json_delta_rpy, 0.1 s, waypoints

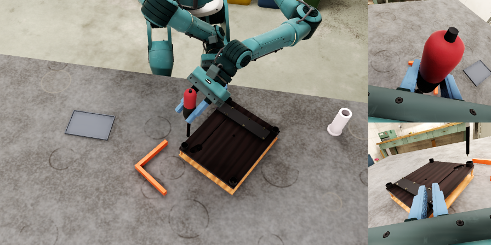R 444 57 869, 99 0 -14, 0 -100 0, 11. L 619 -81 993, 49 -70 -52, -82 -57 1, 34. Base. Camera 1181 -144 1830, -54 6 -84, 10 100 0

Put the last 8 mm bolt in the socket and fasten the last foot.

{"right": {"position": {"x": -0.2, "y": 0.0, "z": 0.5}, "rotation": {"roll": 0.0, "pitch": 0.3, "yaw": 0.0}}, "left": {"position": {"x": 10.3, "y": -13.0, "z": -18.1}, "rotation": {"roll": -0.3, "pitch": 0.0, "yaw": -2.8}, "grip": 0.09}, "base": {"forward": -0.1, "left": 0.0, "turn_left": 0.0}}
